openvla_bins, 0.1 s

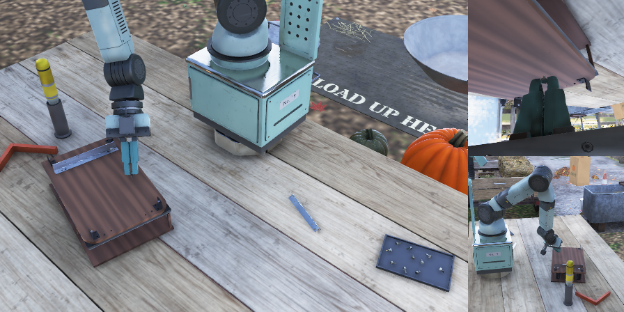R -233 30 1120, 6 100 -1, 99 -6 11, 6. Camera 871, -1 -75 -66

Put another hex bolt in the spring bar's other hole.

114 126 128 145 116 127 0
